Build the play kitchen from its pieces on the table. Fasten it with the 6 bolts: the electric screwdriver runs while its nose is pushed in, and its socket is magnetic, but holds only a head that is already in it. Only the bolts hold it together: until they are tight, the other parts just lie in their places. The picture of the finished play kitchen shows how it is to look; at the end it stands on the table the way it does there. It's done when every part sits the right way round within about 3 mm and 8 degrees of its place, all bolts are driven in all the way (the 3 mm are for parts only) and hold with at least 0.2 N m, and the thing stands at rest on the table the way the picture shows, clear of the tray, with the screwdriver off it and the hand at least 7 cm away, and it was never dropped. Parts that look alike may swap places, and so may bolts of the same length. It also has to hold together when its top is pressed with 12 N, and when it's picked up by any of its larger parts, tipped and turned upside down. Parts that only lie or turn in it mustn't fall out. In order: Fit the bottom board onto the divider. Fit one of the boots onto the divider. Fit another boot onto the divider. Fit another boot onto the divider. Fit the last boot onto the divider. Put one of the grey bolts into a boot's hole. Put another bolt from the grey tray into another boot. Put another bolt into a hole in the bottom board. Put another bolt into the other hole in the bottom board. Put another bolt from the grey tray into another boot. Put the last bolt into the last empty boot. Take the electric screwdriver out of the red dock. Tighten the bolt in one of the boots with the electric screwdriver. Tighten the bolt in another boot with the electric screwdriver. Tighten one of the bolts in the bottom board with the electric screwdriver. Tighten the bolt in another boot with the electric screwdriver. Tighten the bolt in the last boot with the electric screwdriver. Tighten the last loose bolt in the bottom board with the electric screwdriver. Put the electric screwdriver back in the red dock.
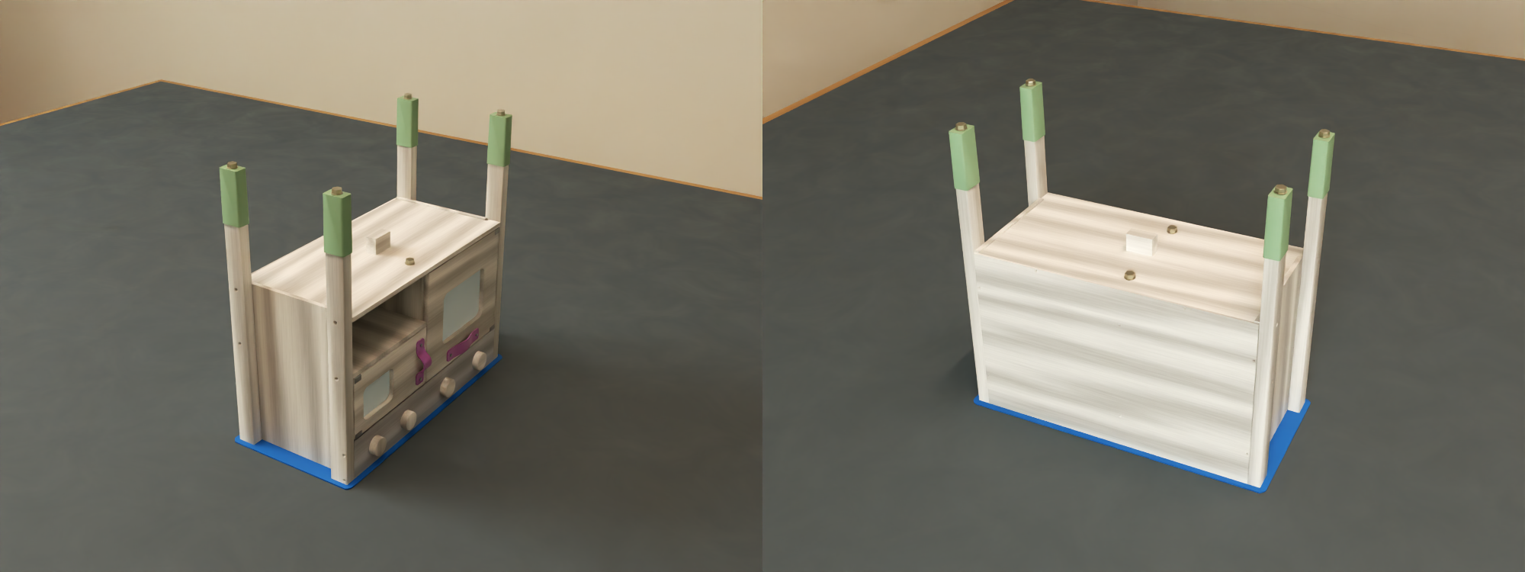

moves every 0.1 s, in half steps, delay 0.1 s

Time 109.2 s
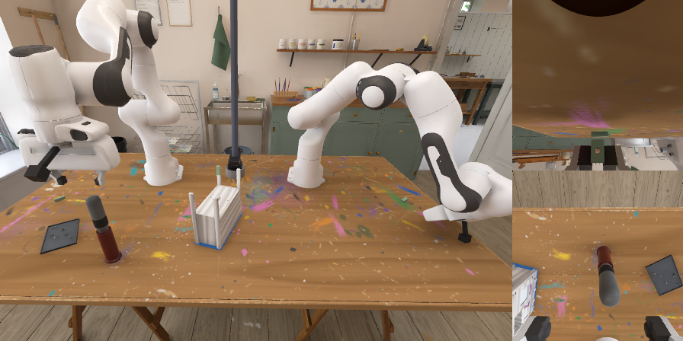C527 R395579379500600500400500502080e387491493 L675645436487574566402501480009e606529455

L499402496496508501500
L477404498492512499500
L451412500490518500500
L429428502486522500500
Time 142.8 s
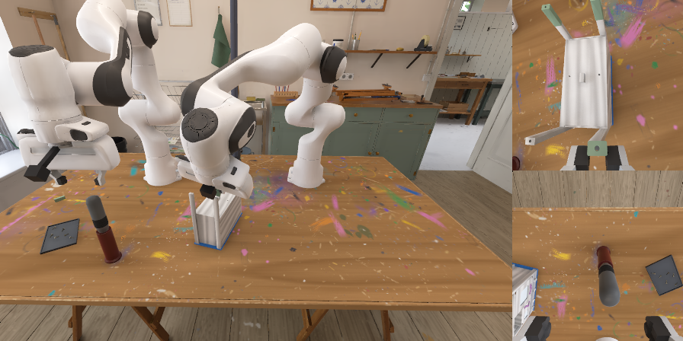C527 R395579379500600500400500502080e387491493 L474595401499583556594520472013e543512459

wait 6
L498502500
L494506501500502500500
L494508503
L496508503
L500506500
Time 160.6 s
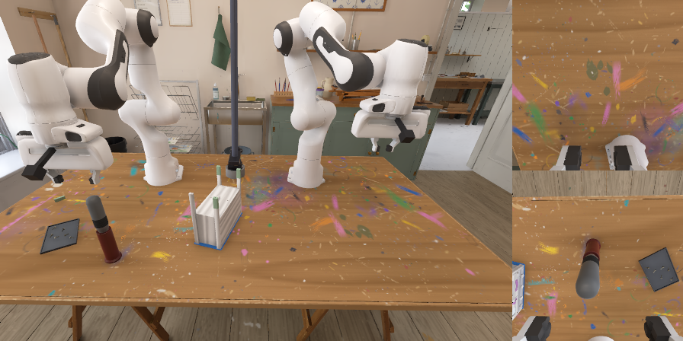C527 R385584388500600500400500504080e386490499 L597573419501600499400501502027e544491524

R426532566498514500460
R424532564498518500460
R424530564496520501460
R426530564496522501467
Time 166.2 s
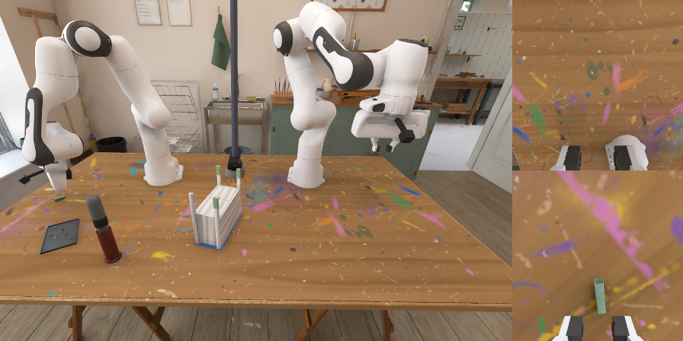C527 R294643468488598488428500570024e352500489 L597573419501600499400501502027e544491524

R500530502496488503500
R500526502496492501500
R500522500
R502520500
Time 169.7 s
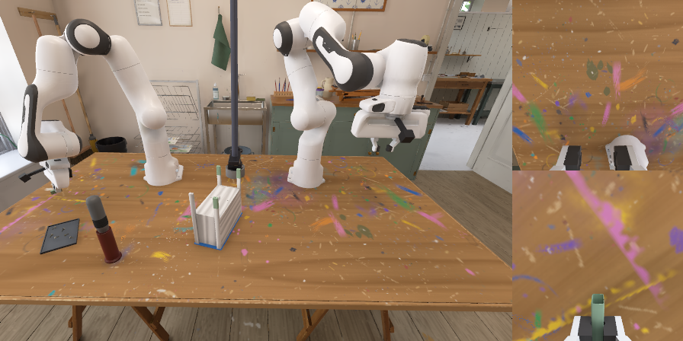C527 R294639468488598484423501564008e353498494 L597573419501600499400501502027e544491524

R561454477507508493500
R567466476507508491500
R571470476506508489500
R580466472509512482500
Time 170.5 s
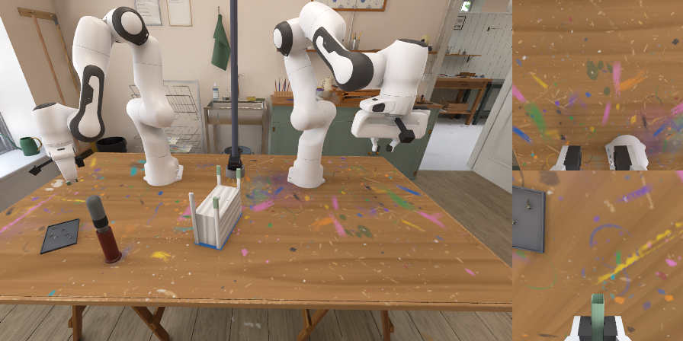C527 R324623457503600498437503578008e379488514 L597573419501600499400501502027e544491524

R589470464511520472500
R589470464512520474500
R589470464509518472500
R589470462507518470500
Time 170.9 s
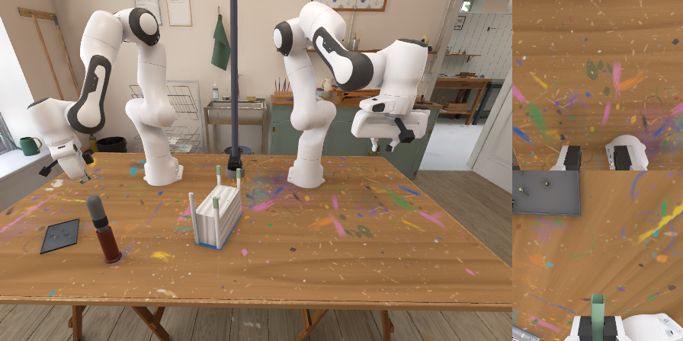C527 R343616450522598504451507587008e385488519 L597573419501600499400501502027e544491524

R589470460505520471500
R591472462505520471500
R595470461503518469500
R595470463503518469500
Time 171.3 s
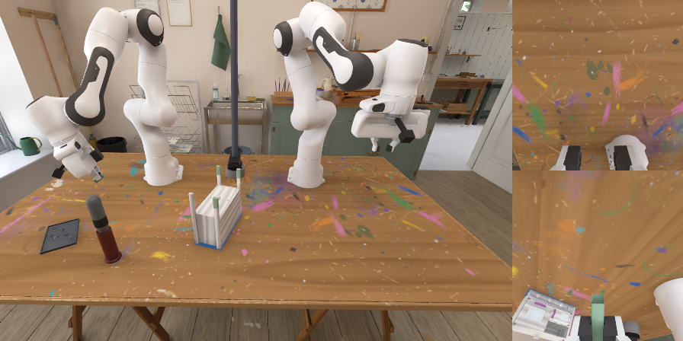C527 R362611442541591505465511593008e387488521 L597573419501600499400501502027e544491524

R591472464501518469500
R591474462499518470500
R593476460499518470500
R593474460499518470500
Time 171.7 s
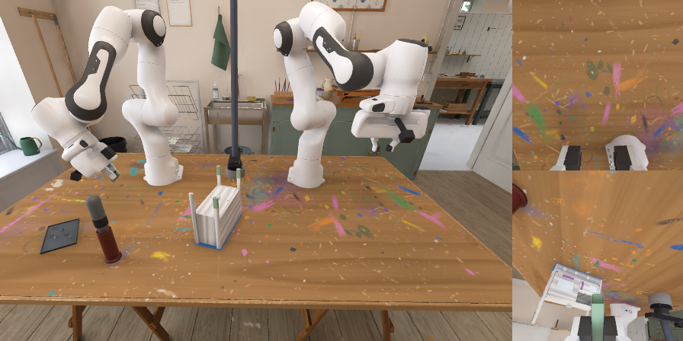C527 R382605435559581499481515597008e387488522 L597573419501600499400501502027e544491524

R591472462497518470500
R593470462495518470500
R595472461493518471500
R596476459491518471500
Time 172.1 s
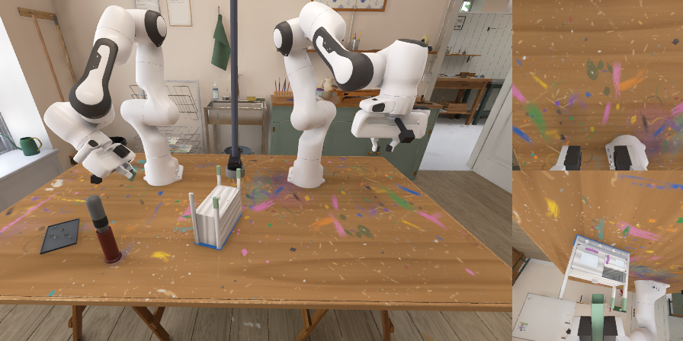C527 R401600427573567490497518598008e387488521 L597573419501600499400501502027e544491524

R596478459491518471500
R595478461491516473500
R595478463492514477500
R599480461491512481500
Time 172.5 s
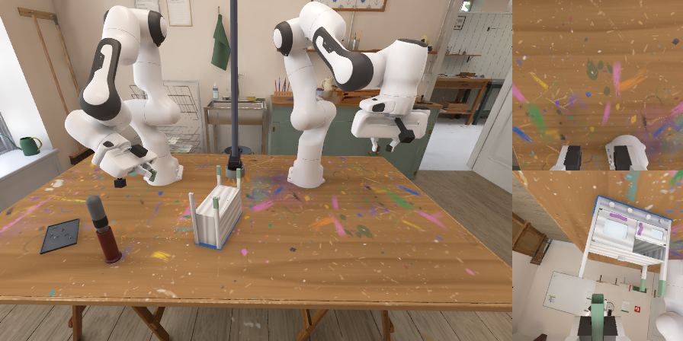C527 R421595419583551477513522597008e387488518 L597573419501600499400501502027e544491524

R599486461491510485500
R593494464494508489500
R584502467497506492500
R568510472497504494500
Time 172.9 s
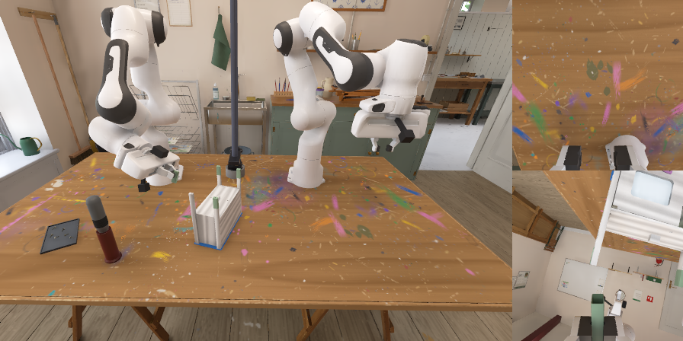C527 R442592411586541469522525594008e390488510 L597573419501600499400501502027e544491524

R553516479
R532516484
R519514491
hold
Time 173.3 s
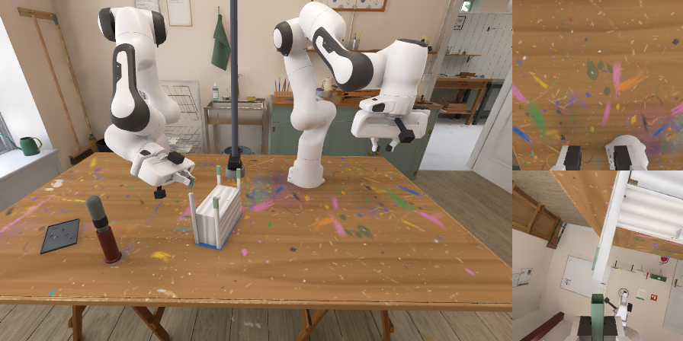C527 R453595407586539468524525594008e392489501 L597573419501600499400501502027e544491524

hold
hold
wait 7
R500502500
R500506500
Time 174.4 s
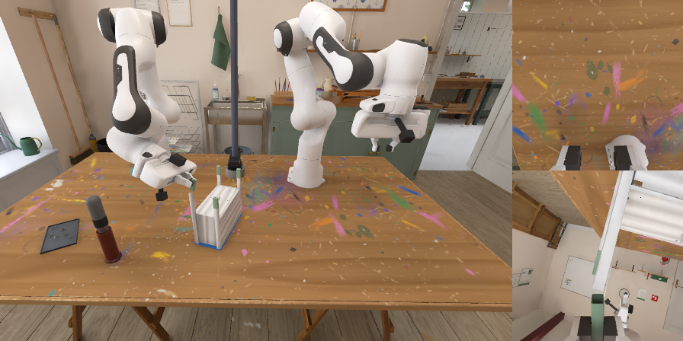C527 R454596406586538467524525594008e393490500 L597573419501600499400501502027e544491524

R500510500
R500510498
R500510498
R500508500
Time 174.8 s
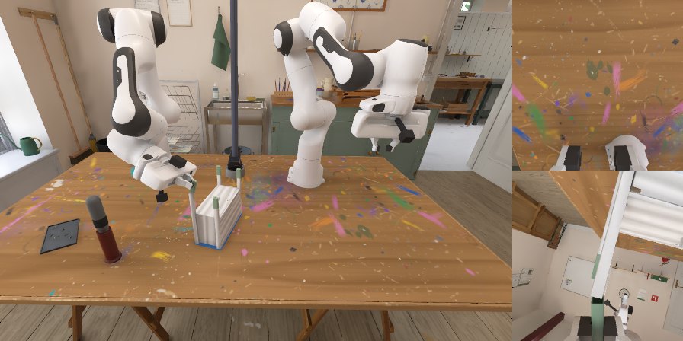C527 R454597406586538467524525594008e393490498 L597573419501600499400501502027e544491524

hold
R500504500
R498504500
R496504499
R491502495
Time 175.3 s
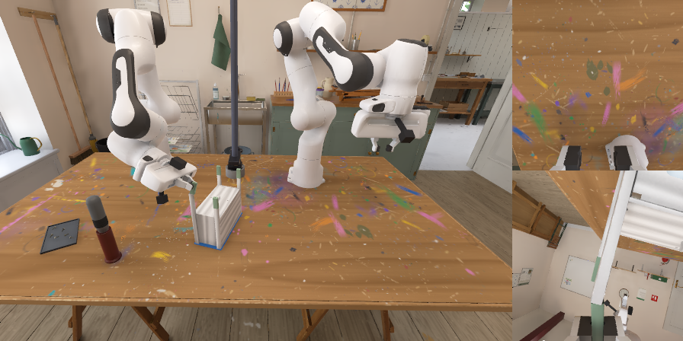C527 R454598406587538467524526594008e393490497 L597573419501600499400501502027e544491524

R489502494
R491504495502502498500
R491502495505502493500
R491502495510504488500
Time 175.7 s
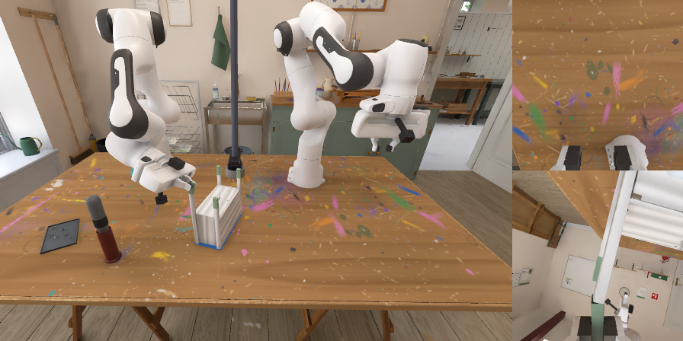C527 R453598406587537468525524594008e393490497 L597573419501600499400501502027e544491524

R491502493513504483500
R491500493513504482500
R493500495515502481500
R495502495513502482500
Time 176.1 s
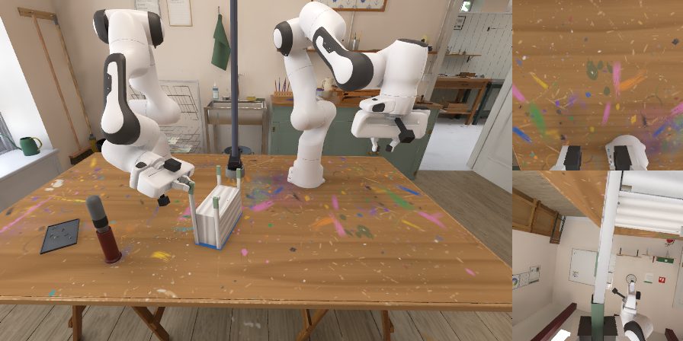C527 R452598405591529470528511595008e392491494 L597573419501600499400501502027e544491524

R497502496511502484500
R498500498508502488500
R500502498505500493500
R500504500
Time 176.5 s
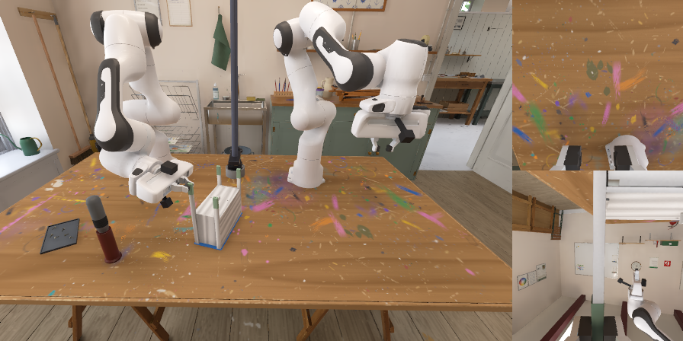C527 R452598405593521471530501595008e391492491 L597573419501600499400501502027e544491524

R502504500
hold
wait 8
R500502500
R500508500
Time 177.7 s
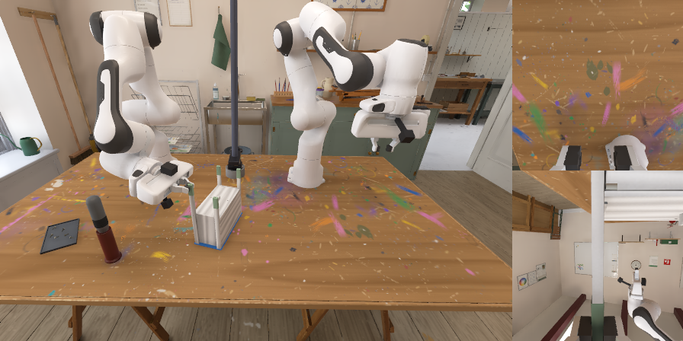C527 R452599405593521471530500596008e391492489 L597573419501600499400501502027e544491524

R500512500
R500512500
R500510500
R502510500
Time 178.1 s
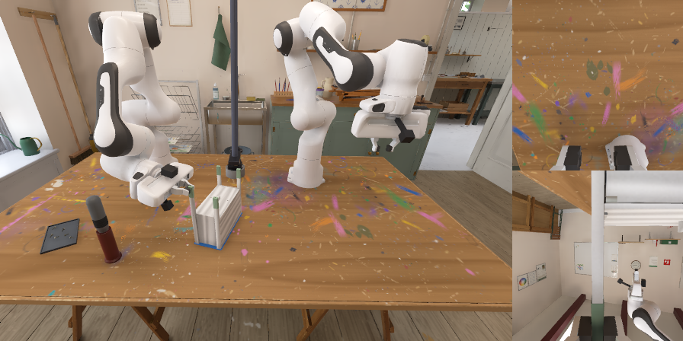C527 R452601405593521471530500596008e391493488 L597573419501600499400501502027e544491524

R502512500
R500512500
R500510500
R500510500
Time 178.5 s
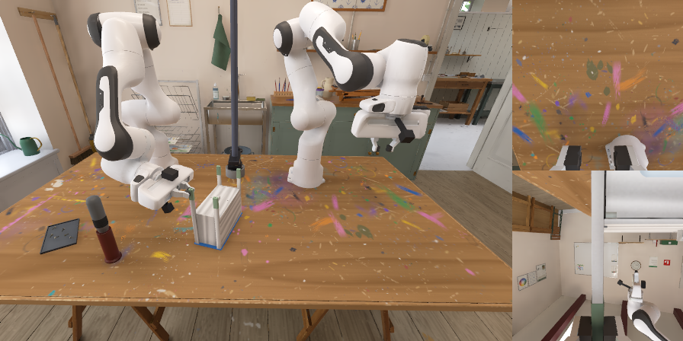C527 R452604405593521471530500596008e391494486 L597573419501600499400501502027e544491524

R500510500
R500510498
R500510500
R500512500
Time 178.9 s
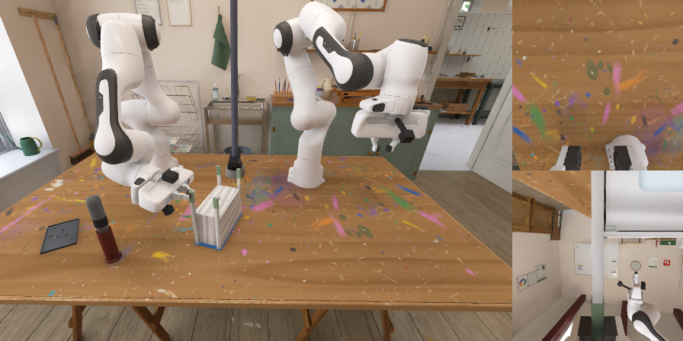C527 R452606405593521471529500596008e391495484 L597573419501600499400501502027e544491524

R500512500
R502512500
hold
R500500500500500500500
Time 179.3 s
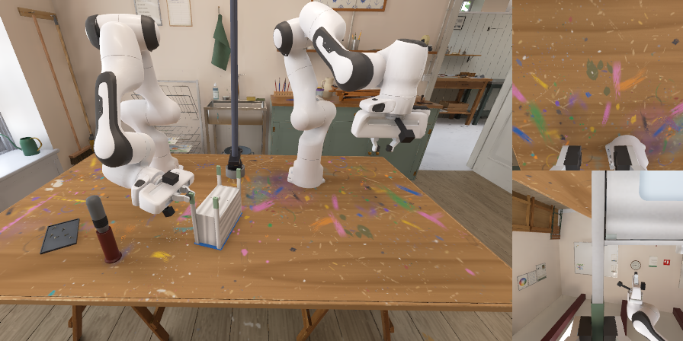C527 R452607405594520471530500596008e391495482 L597573419501600499400501502027e544491524

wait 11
R500500500500500502500
R500500502
R500500502500500500515
R500500502500500500514
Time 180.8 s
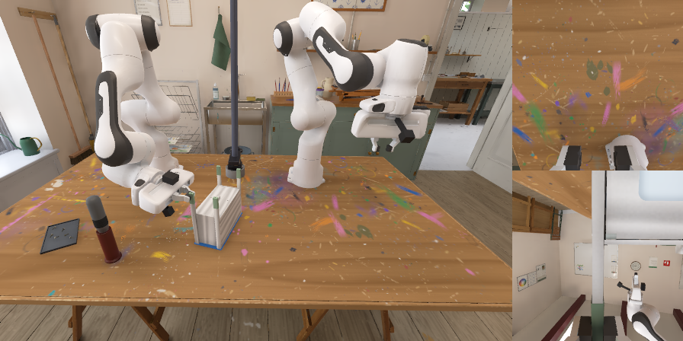C527 R452607405593521471530500596008e391495482 L597573419501600499400501502027e544491524

hold
hold
hold
hold
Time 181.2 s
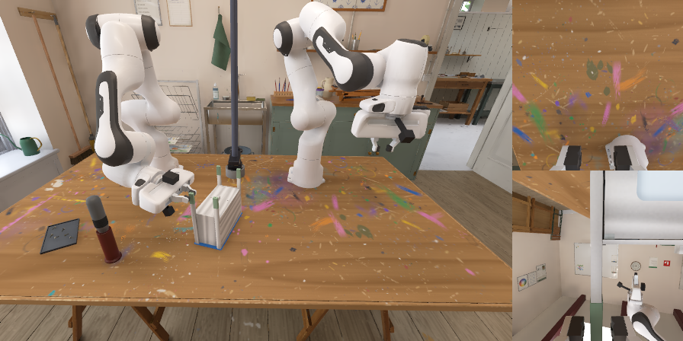C527 R452607405593521471530500596022e392495483 L597573419501600499400501502027e544491524

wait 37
R500494500
R496482503
R494464503
R492442503
R488424502500500502500
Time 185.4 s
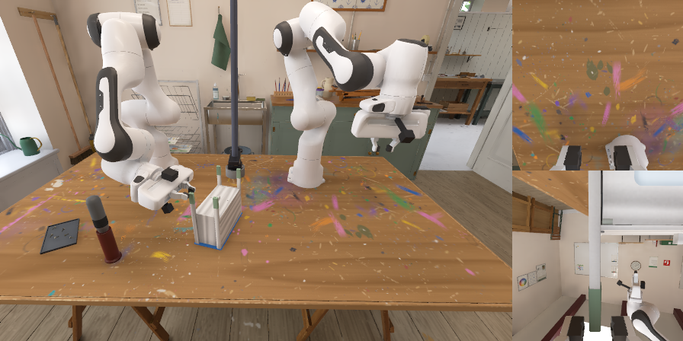C527 R451603406593521471530500595022e391493486 L597573419501600499400501502027e544491524

R480412501503500506500
R458422501504502510490
R426450505505502515500
R402478507505504519500
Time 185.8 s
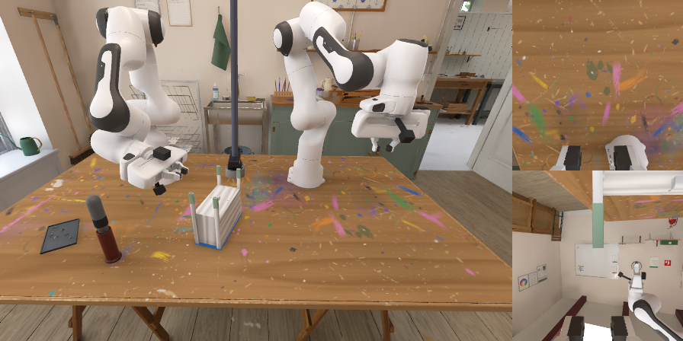C527 R446586406592525471530500595021e390489505 L597573419501600499400501502027e544491524

R396492510506504523500
R396500510508504525500
R395506506508504525500
R397510505509504527500
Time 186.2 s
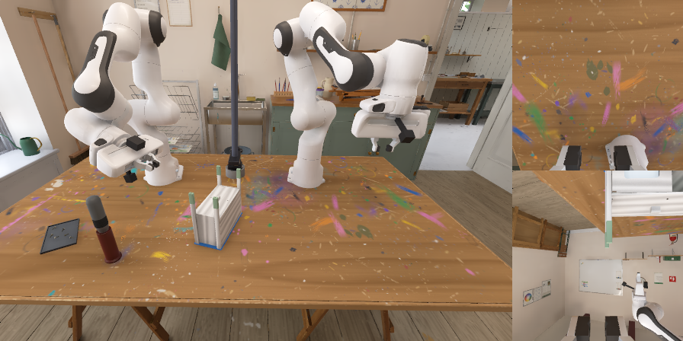C527 R424583409586541469534500594012e387488517 L597573419500600499400501502027e544491524

R397512505509504527500
R395514506511504527500
R392516507511504527500
R392514507511504527500
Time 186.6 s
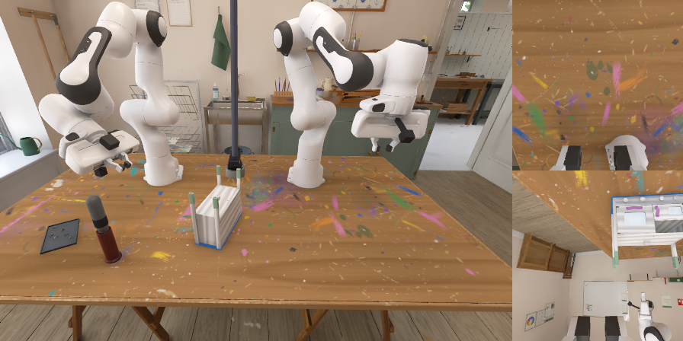C527 R402585410576558470537500593012e387488521 L597573419501600499400501502027e544491524

R392514508511504527500
R394516510511504527500
R394520510511504527500
R396526508511504527500
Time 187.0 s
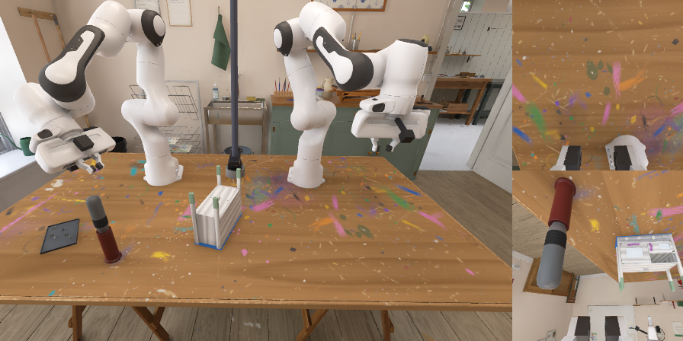C527 R379588413563573473539500592012e386488521 L597573419501600499400501502027e544491524

R398534507513504526500
R397540505513504526500
R397544505513504526500
R401548505513504526500
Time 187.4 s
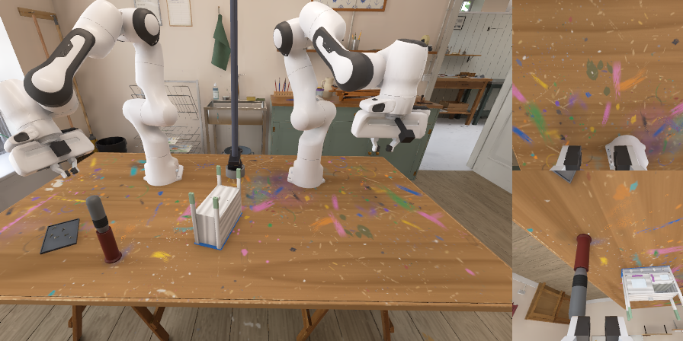C527 R357594414548585478542500591012e383488515 L597573419501600499400501502027e544491524

R408556506513504526500
R416566506510504523500
R426578505509504519500
R442584504507504515500
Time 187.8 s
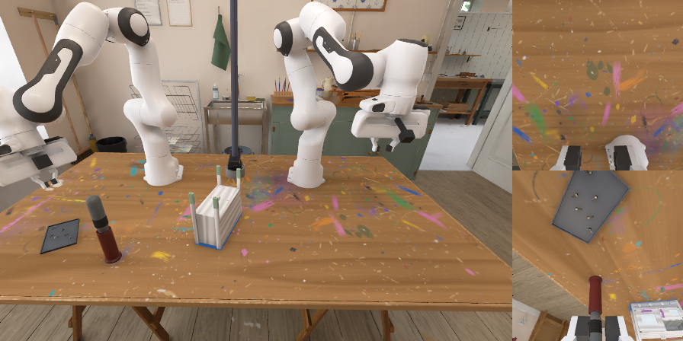C527 R338605416532594485545499589012e378489504 L597573419501600499400501502027e544491524

R458586505504502511500
R472578505503500508500
R484566503
R492550501500500502500
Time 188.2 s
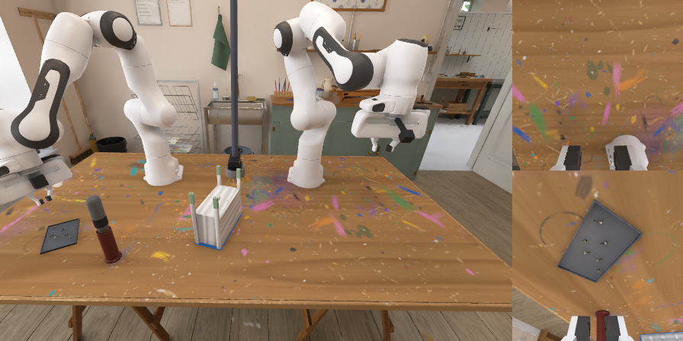C527 R328621417524596488547500588012e370493491 L597573419501600499400501502027e544491524

R498534500
R500520500
hold
hold
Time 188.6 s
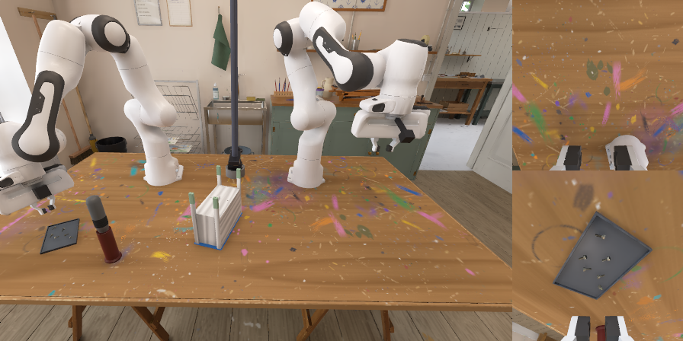C527 R327629417523597488547500588012e367496485 L597573419501600499400501502027e544491524

hold
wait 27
R506504497
R513510492
R518514489500506500500
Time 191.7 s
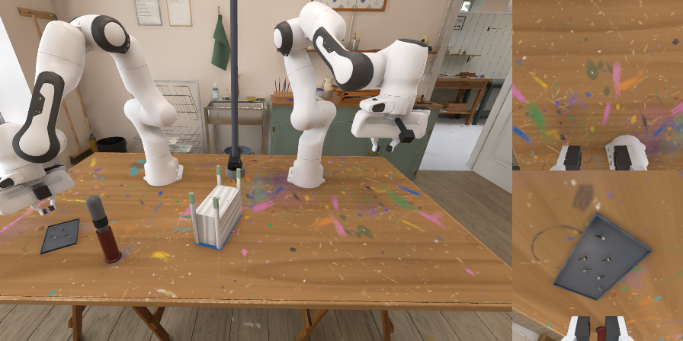C527 R327629417523597488547500588012e367496485 L597573419501600499400501502027e544491524

R518512489500516500500
R517510491500524500500
R513510494500532498500
R511508494498534498500
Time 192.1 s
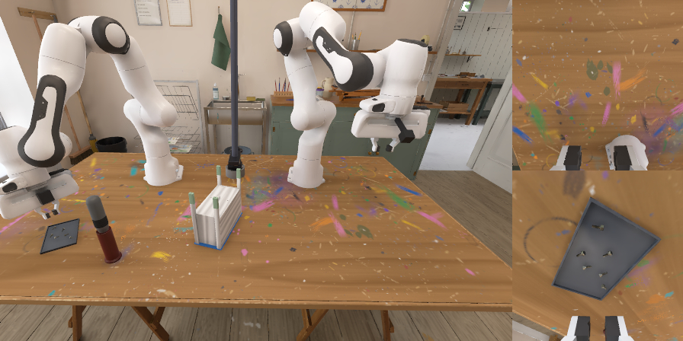C527 R331632415522597486556500583012e368497482 L597573419501600499400501502027e544491524

R509506494498534500500
R509508494500534500500
R508510497500536498500
R506510497498536498500
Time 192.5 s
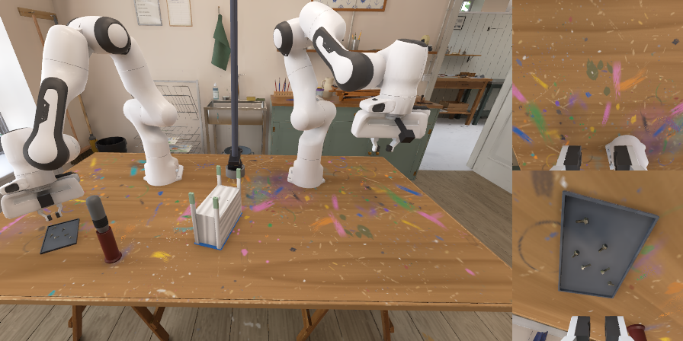C527 R333634414518596480575500566012e369498481 L597573419501600499400501502027e544491524

R503508495498534500500
R505510495500534500500
R505510495500534500500
R506512497498534500500
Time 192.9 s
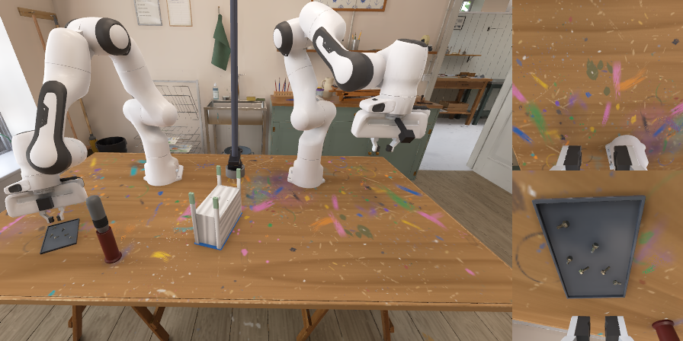C527 R334636413512596475590500543012e370499479 L597573419501600499400501502027e544491524

R504512497498534500500
R504512497500534500500
R502512500500534500500
R502512500498534500500
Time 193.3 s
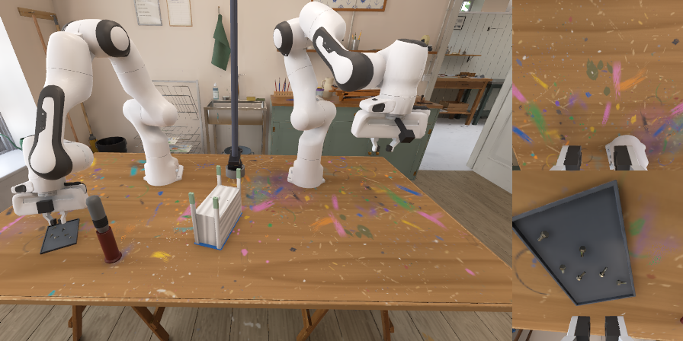C527 R335638413505596472598500518012e370500476 L597573419501600499400501502027e544491524

R502512498498536500500e489512484
R502512498498536498500
R500514498498534500500
R500514498500530500500
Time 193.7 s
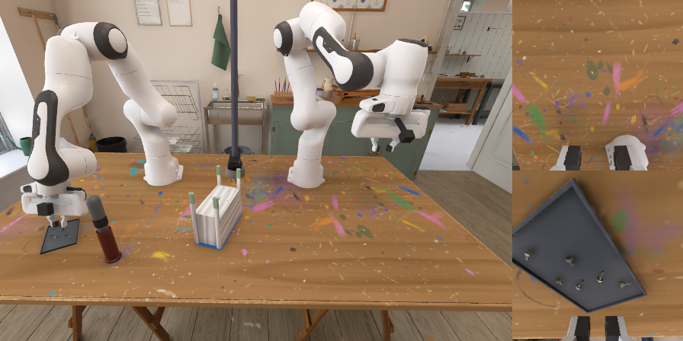C527 R336641412497595470600500491012e368503472 L597573419501600499400501502027e544491524

R502514500500528500500
R502518500500522500500
R504524499500516500500
R502526502
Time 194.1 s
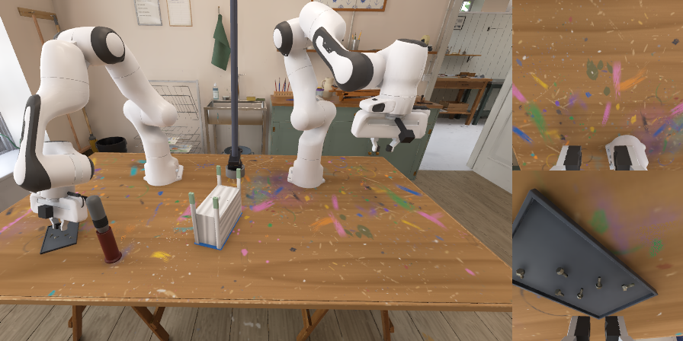C527 R336643412491595471596500470012e368506467 L597573419501600499400501502027e544491524

R502520500500502500500
R500512500
hold
R500502500
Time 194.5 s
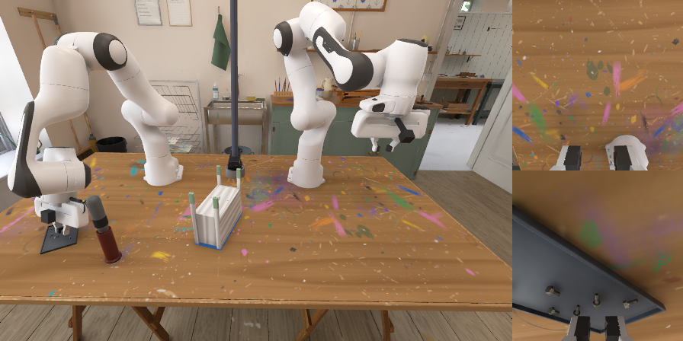C527 R336648412490595471594500467012e371509463 L597573419501600499400501502027e544491524

hold
R500500500
hold
hold
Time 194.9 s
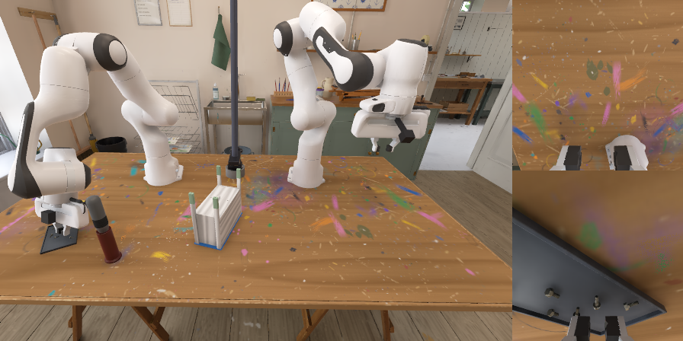C527 R336648412490595471594500467012e371510462 L597573419501600499400501502027e544491524

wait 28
R500502500
R500504500
R500506500
R498508500500498500500
R498508500
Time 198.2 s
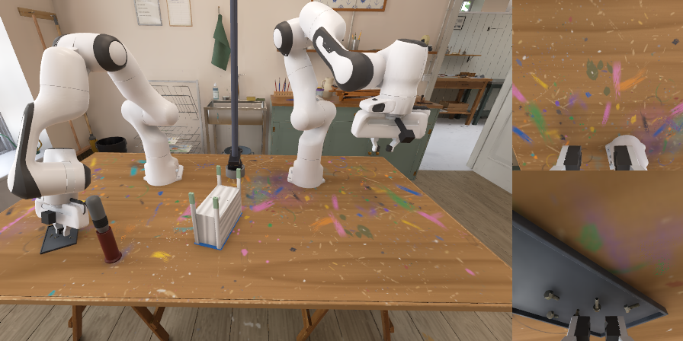C527 R336649412490595471594500467012e371510462 L597573419501600499400501502027e544491524

R498508500
R500506500
R500506500
hold
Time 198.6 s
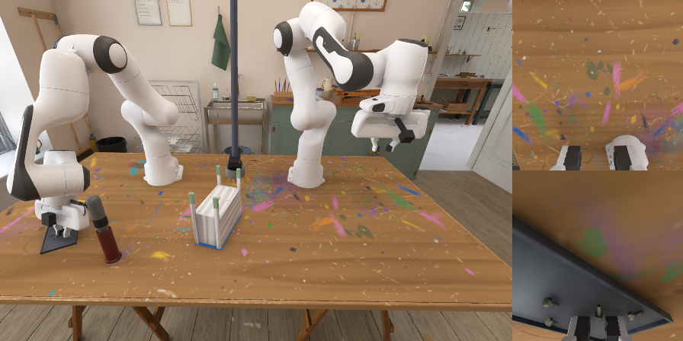C527 R336650412490595471595500468012e372511461 L597573419501600499400501502027e544491524

R500502500
R500500500500500500488
hold
hold
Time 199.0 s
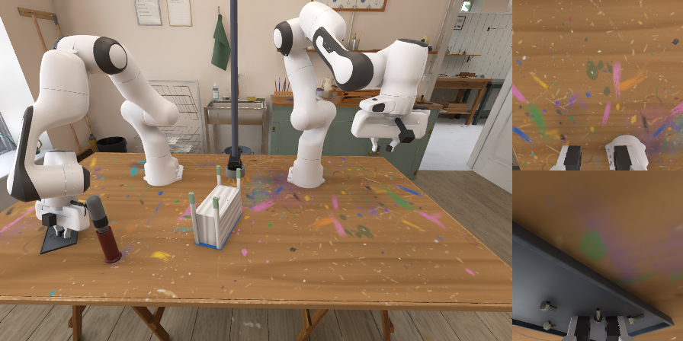C527 R336651412490595471595500468012e372512460 L597573419501600499400501502027e544491524

hold
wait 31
R500496502
R500484502
R500470502
